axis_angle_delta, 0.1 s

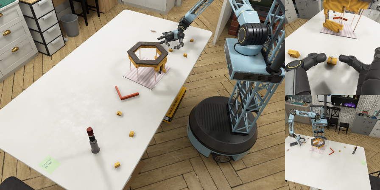R 542 -300 42, 35 86 -38, 94 -34 8, 35, tips 0 -30 159, 30 125 157, 0 28 160, -30 123 159. Base. Camera 582 1306 1154, 9 -67 -73, -99 -13 0

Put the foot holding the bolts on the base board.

position: 0.1 0.1 -0.1; rotation: -0.66 0.20 0.72 15.9; gripper: 3.6; thumb: 0.0 -0.1 0.1; index: 0.0 0.0 0.0; middle: 0.0 0.1 0.0; ring: 0.0 0.2 -0.2
base: 0.0 0.0 0.0
